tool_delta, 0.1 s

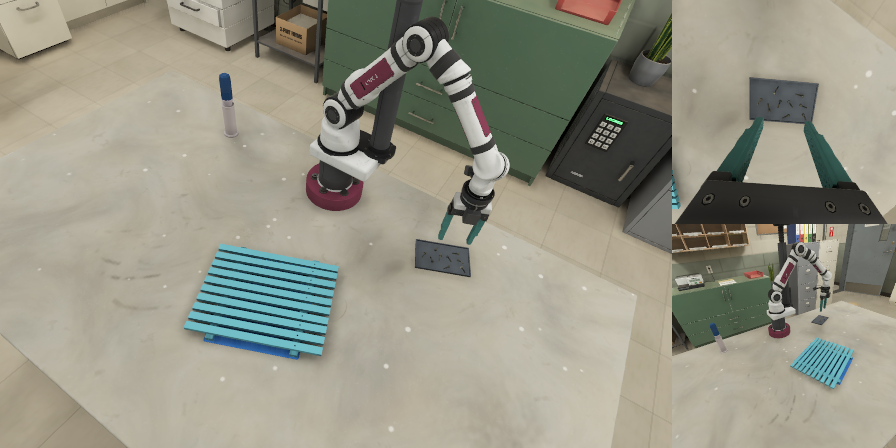R 370 792 667, 1 100 3, 99 0 -15, 60. Camera 902, 7 75 65, 100 -9 0

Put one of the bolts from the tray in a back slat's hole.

R496495508501515495460
